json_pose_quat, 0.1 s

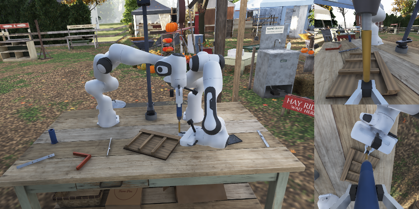R 496 190 329, 0 0 -100, 100 -9 0, 32. L 501 198 124, -50 -86 -5, -87 50 0, 0. Camera 1645 69 798, -93 -1 -38, 1 100 -5
{"right": {"position": [0.496, 0.190, 0.329], "rotation": [0.001, 0.738, 0.674, 0.001], "gripper": 0.032}, "left": {"position": [0.501, 0.198, 0.124], "rotation": [0.596, 0.361, -0.629, 0.345], "gripper": 0.000}}

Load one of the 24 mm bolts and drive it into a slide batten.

{"right": {"position": [0.496, 0.190, 0.330], "gripper": 0.000}}
